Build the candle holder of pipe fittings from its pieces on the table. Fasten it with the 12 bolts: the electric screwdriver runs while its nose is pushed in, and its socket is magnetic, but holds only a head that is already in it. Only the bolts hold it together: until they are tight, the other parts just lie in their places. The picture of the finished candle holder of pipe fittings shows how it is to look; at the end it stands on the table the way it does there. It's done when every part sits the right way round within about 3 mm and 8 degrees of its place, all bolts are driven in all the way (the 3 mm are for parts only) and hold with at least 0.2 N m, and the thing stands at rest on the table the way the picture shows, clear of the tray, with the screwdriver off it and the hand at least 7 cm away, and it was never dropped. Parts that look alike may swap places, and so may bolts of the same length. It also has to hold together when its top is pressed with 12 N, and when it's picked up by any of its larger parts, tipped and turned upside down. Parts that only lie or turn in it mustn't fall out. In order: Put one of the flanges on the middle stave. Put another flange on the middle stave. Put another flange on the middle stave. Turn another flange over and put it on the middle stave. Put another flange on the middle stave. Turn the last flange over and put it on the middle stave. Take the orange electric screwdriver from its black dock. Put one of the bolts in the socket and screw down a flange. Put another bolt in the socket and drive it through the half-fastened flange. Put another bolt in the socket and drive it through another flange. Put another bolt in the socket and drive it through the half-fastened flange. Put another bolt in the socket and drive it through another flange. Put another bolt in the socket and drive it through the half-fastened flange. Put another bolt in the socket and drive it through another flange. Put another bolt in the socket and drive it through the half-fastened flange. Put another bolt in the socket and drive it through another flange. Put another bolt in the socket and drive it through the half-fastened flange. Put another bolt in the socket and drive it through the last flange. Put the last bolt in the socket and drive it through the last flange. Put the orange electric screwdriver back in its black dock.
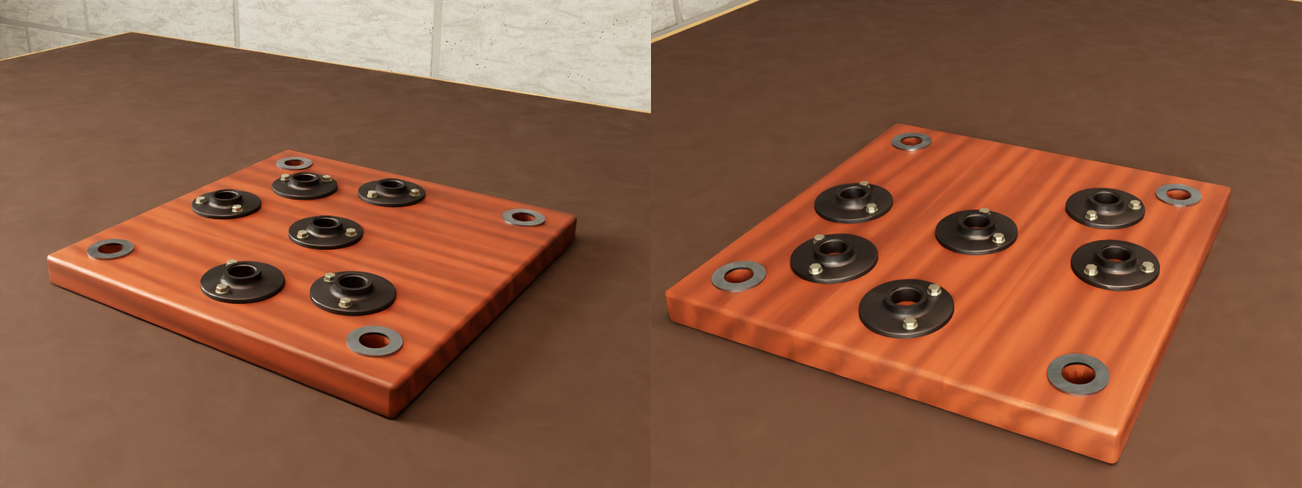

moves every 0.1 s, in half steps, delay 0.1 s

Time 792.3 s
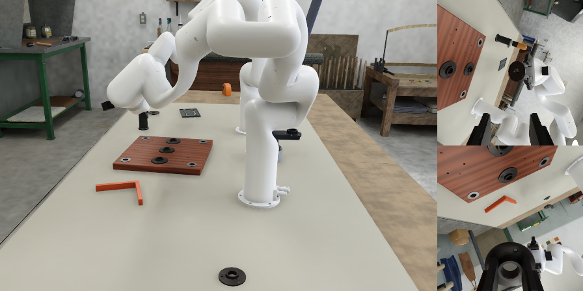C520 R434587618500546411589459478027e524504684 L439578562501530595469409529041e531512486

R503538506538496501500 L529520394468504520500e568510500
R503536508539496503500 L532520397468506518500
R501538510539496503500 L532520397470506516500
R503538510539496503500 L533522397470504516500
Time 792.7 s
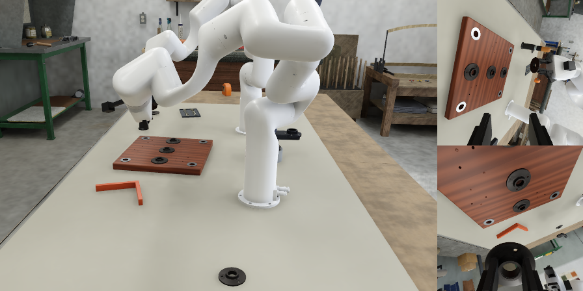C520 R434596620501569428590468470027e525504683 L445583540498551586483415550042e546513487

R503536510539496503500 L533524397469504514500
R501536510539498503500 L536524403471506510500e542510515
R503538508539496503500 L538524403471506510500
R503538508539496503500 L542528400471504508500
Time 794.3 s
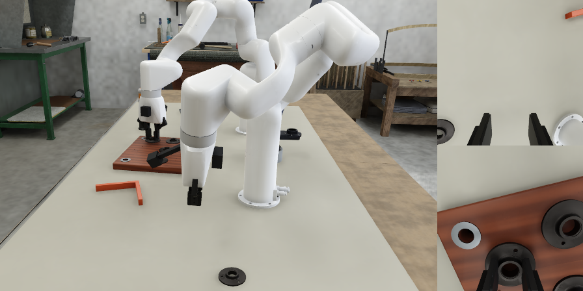C520 R435631626500600500593500464027e509510669 L487610458495596527501473596042e570517504

L560536416475502495500
L556536416475502495500
L551538427477502497500e487494494
L539548443482502498500
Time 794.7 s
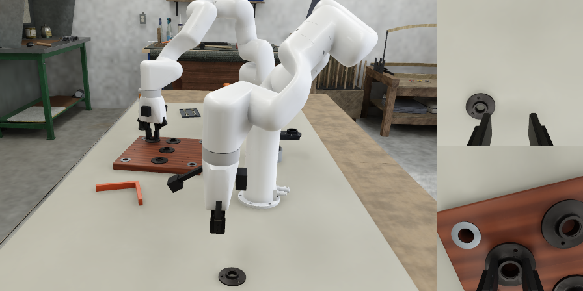C520 R435631626500600500593500464027e509510669 L500618440499599511503489599042e567515505

L527558460488502498500
L513564478492502497500
L507560489
L500544496496500500500
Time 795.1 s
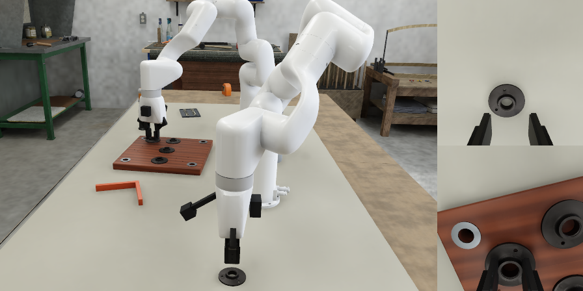C520 R435631626500600500593500464027e509510669 L506630431501600502504498600042e562514500

L500528498
L498514500
hold
hold
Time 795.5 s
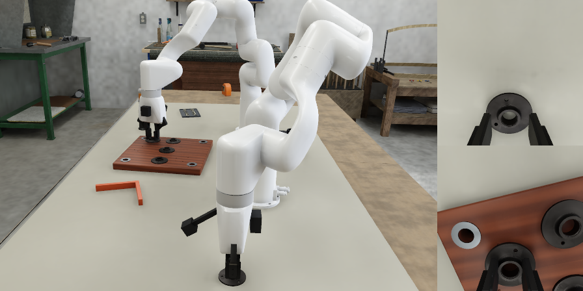C520 R435631626500600499593500464027e509510669 L507637430501600501504499600042e560514495

hold
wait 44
R500502500
R502508500
R504512500
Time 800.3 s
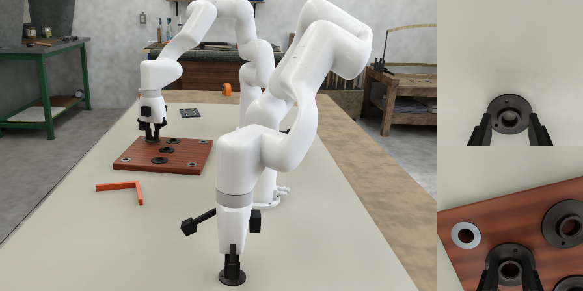C520 R435631626500600499593500464027e509510669 L506637430501600500504499600042e560514495

R502512500
R500510498500502500500
R500508500
hold
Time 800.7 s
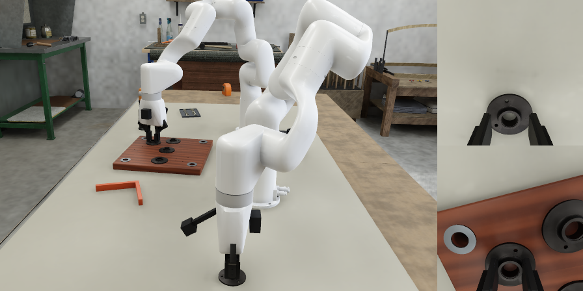C520 R435633626500600500593500463027e508510668 L506637430501600500504499600042e560514495

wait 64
L500504500
L500510500
L500512500498500502500
L500510498
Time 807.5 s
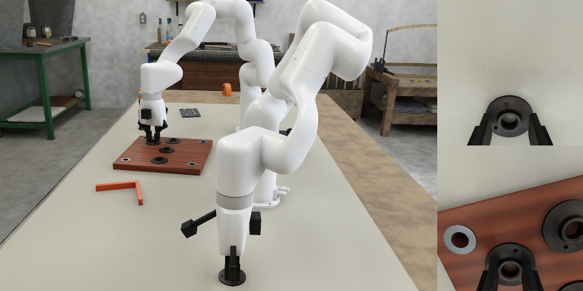C520 R435633626500600499593500463027e508510668 L506638430500600500504500600042e560515494

L502506500500500500500
hold
hold
L500500500500500500475
hold
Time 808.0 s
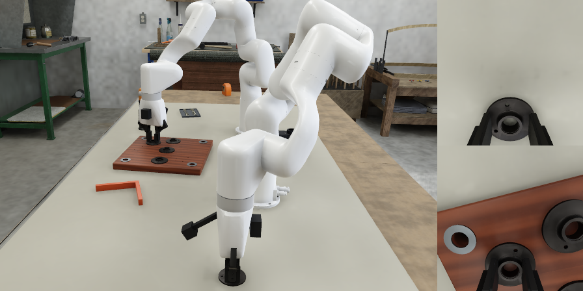C520 R435633626500600499593500463027e508510668 L507639430500600500504500600042e560515494

hold
hold
hold
hold
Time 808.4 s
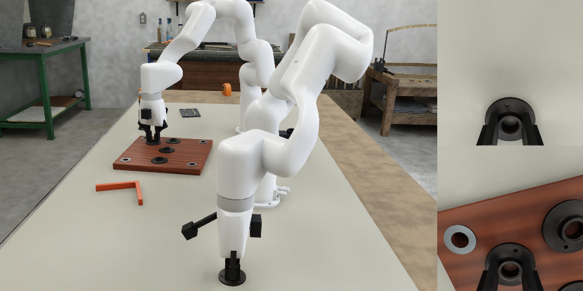C520 R435633626500600499593500463027e508510668 L507639430500600500504500600027e560515493

hold
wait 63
R500506500500500500515
hold
hold
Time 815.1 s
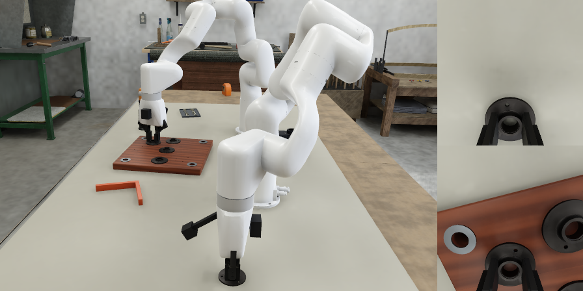C520 R435633626500600499593500463027e508510668 L507639430500600500504500600026e560515493

hold
R500500502
hold
R500494500 L500494500
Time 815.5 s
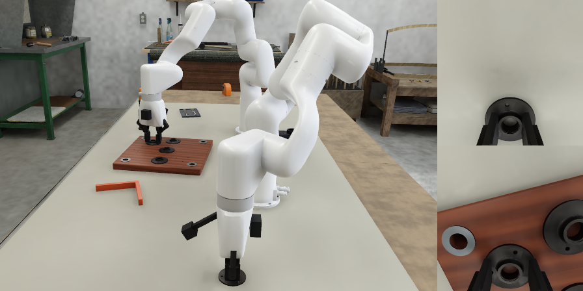C520 R435634626500600499593500463042e508510668 L507639430500600500504500600026e560515493

R500482500 L500484498
R500464502 L498464498
R503444508500498500500 L496438502
R509436525500496500500 L486426516e519492552
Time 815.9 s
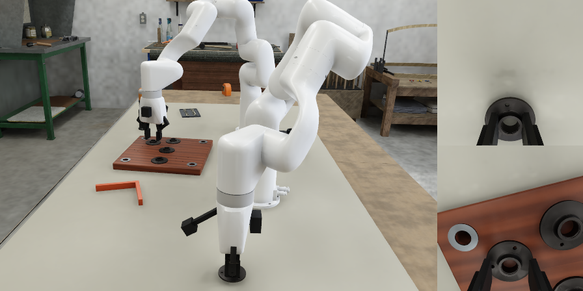C520 R435630626500600499593500463042e510509670 L506635430500600500504500600026e561514497

R521444556502494500500 L471430540502504500500
R533466583502492498534 L455446562502506498500
R536488592500490498500 L445470575502506498500
R540500598500490498500 L438488584502508500500
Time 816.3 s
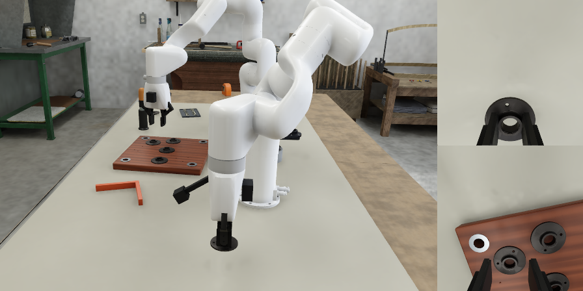C520 R440619637500600500595500468042e521504679 L501621438500600499506501600026e565513508

R542504594502490500500 L436498587502508500500e510506501
R538502592502490500500 L436500583500508500500
R536502594500490500500 L434500583500508500500
R530502597500490500500 L434500583500508502500
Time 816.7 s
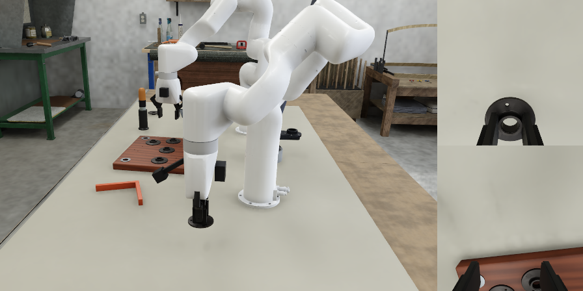C520 R448619658500600500597500475070e534503687 L487619456501600500512500599026e567514509

R524504598502488498500 L438500584502508500500
R519504600502488498500 L445500590502508500500
R510504599500488500500 L451498593500508502500
R500504597500490500500 L459498594500508502500e492500483
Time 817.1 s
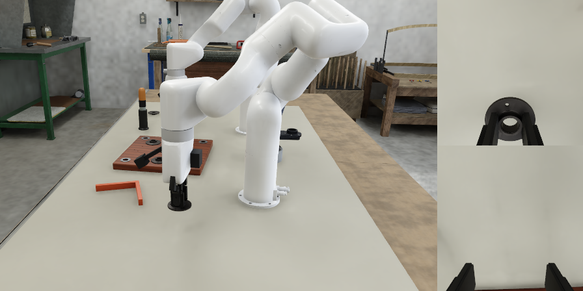C520 R454619680500600500599500484076e543503693 L473619475501600500518500598026e563512506

R493504602502490500500 L462498597502508500500
R480502599502488500500 L468500597502508500500
R468504599500488500500 L472498600502510500500
R459504592500490500500 L478498599502508500500
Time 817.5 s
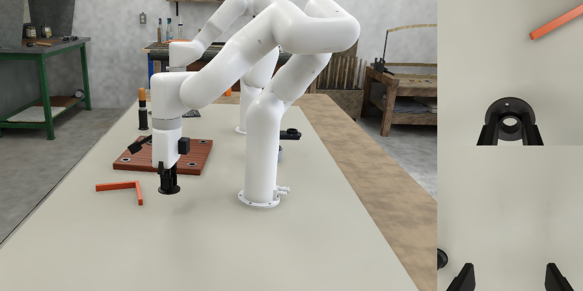C520 R453620702500600500600500493076e542503694 L465619497501600500524500597026e559511503

R449504593502490500500 L482498601500508500500
R440504588502490502500 L489500602500508500500
R438504582502490502500 L495500603502508500500e470494490
R437502578500490500500 L501498601502508502500
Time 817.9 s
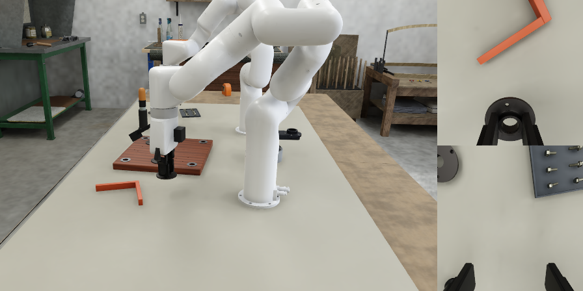C520 R442621722500600500600500501076e526504691 L461619519501600499530500595026e553509502

R433502579500490500500 L501496603502508502500
R436504581502490502500 L505498604502508500500
R433508579502490502500 L509496604502508500500
R438518570500492502500e418544508 L511496605502508500500
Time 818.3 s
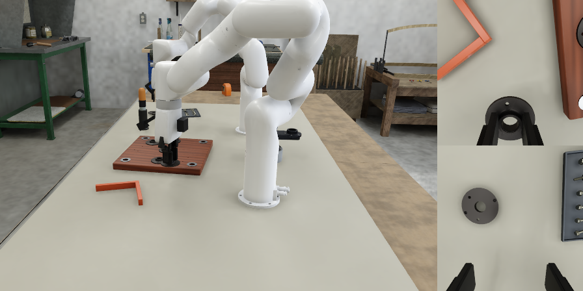C520 R429622740500600500600500509076e506509690 L462619542500600500535500594026e546507502

R454534550500492500500 L511496603502506500500
R472548534 L513498605502508500500
R484556518500498502500 L511498603502508500500
R493554505 L510504596502506500500
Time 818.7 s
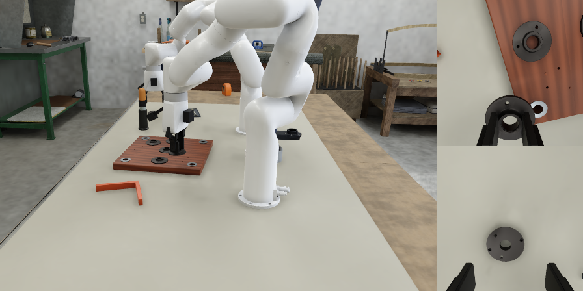C520 R418629752500600500599500515076e490518692 L465618565501600500540500591026e537504509

R500542498 L508520578502506500500
R502524498 L504534552
L501544528
R500502500 L500546512
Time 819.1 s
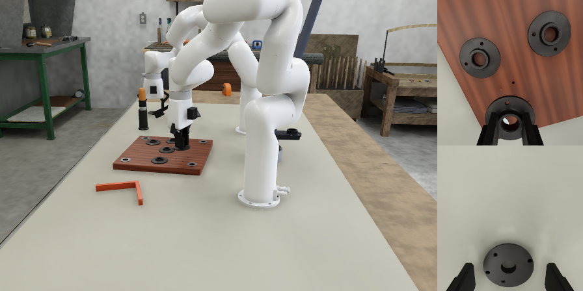C520 R417638753500600500599500515076e486522694 L467622582501600500544499590026e528503520

L496538502
L496524499
L498510498
hold
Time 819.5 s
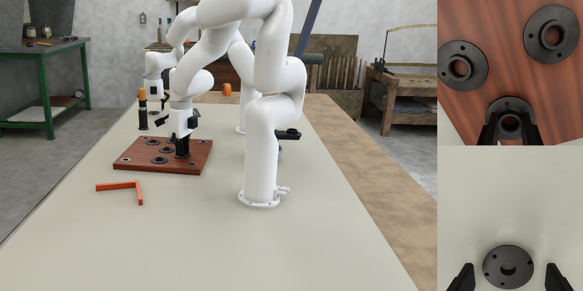C520 R417638753499600500599501515076e486522694 L467630584501600501544499590026e523503527

hold
hold
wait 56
L500502500498500502500
L500506498499500506500
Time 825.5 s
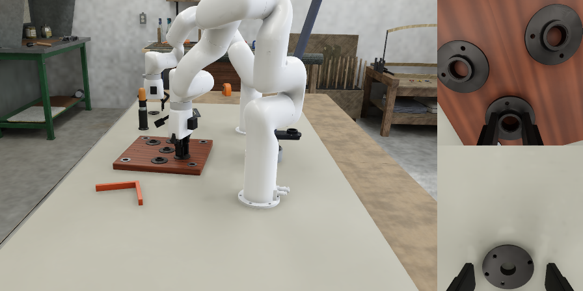C520 R417638753499600500599501515076e486522694 L467631584501600501544499590026e523503527

L500510498501500506500
L500508500500500504500
L500508502
L502508500
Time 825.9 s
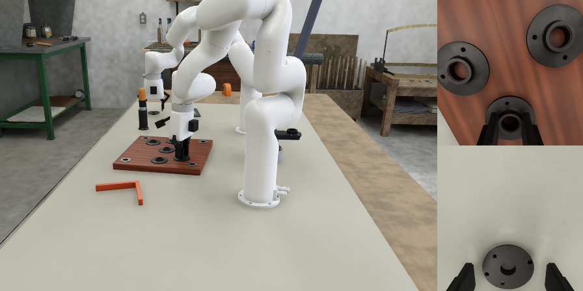C520 R417638753499600500599501515076e486522694 L467632584497600501544501590026e523503527

hold
L500504500
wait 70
R500504498
R498510496
R498514496
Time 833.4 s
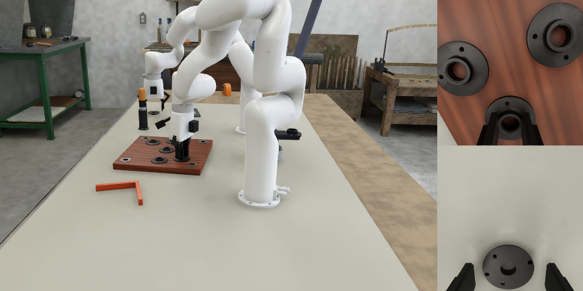C520 R417638753499600501599501515076e486522694 L467633584497600501544501590026e523503528

R498510500
R500504502
hold
hold
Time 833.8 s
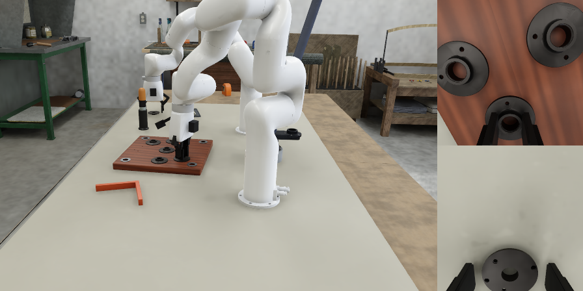C520 R417641752499600501599501515076e485523694 L467633584497600501544501590026e523503528

R500500500500500500474
hold
hold
hold
hold
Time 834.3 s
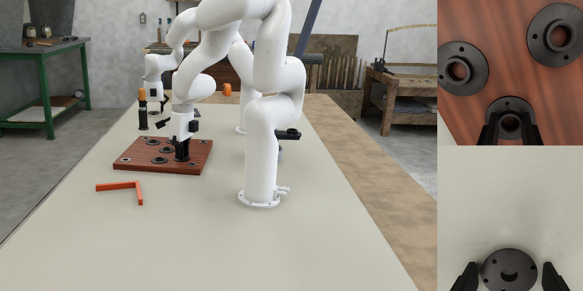C520 R417641752499600500599500515065e485523694 L467633584497600501544501590026e523503528

hold
hold
hold
hold
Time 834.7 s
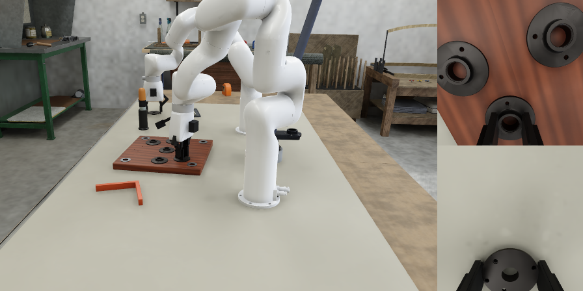C520 R417641752499600500599500515059e485523694 L467633584497600501544501590026e523503528

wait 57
L500504500500500500515
hold
hold
hold
hold
hold
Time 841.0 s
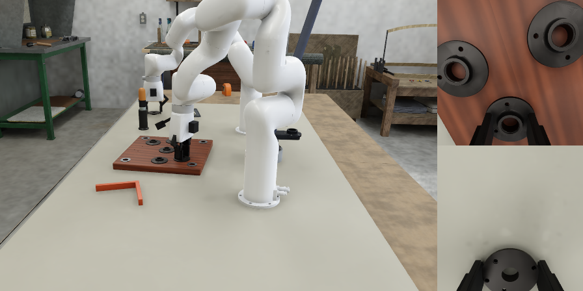C520 R417641752499600500599500515059e485523694 L467633584497600500544501590042e522503528

hold
R500492500 L500492500
R500480500 L500480500
R496454500500500500500 L496458500502500500500
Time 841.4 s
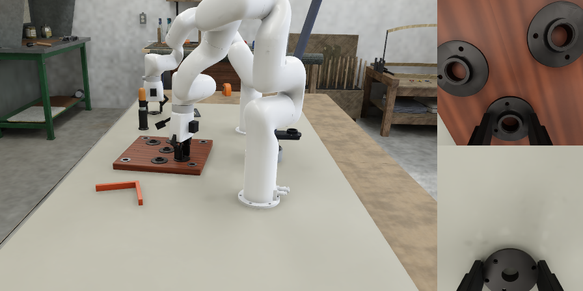C520 R417640752500600500599500515059e485523694 L467633584497600501544501590042e523503528

R498430498 L490434503504498498500
R508418487496502497500 L473424513511494495500
R526420468491506493500 L457426524521490487505
R544436448484512488500e549468486 L447440529526486483500
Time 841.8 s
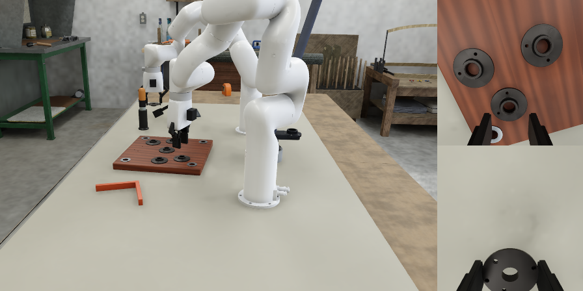C520 R418627751500600499599500515059e492517693 L464620585498600505542496590041e528503520

R556454435480514484500 L441454532528486482500
R565466423476514483500 L439466532530486482497
R565470423476516483500 L438470534530486484500
R566470419476516483500 L439472532530486484500
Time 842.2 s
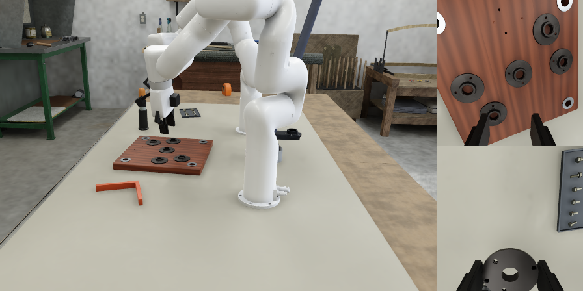C520 R429615738508599486600492505059e503510691 L452609592510596526531472591045e524503523

R564472419476516483500 L443470527530486484500
R558472416474516483500 L448470523530484484500
R553474411474516483500 L450470522530484482500
R545474408473516481500 L458470517530486482500
